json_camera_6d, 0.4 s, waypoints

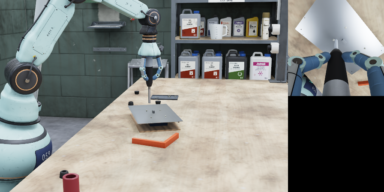R 23 -83 1756, 0 98 21, 41 19 -89, 24, tips 0 -19 146, 17 10 145, -18 10 146. Base. Camera 1244, -1 -98 -21
{"arm": {"position": [0.023, -0.083, 1.756], "rotation": [0.913, -0.086, 0.399, 0.408, 0.189, -0.893], "gripper": 0.024, "thumb": [0.000, -0.019, 0.146], "index": [0.017, 0.010, 0.145], "middle": [-0.018, 0.010, 0.146]}, "base": [0.000, 0.000, 0.000]}

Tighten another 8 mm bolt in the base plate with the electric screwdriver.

{"arm": {"position": [0.005, -0.078, 1.752], "rotation": [0.913, -0.081, 0.400, 0.408, 0.190, -0.893], "gripper": 0.009, "thumb": [-0.002, 0.008, 0.130], "index": [-0.014, -0.006, 0.124], "middle": [0.016, -0.013, 0.118]}, "base": [0.000, 0.000, 0.000]}
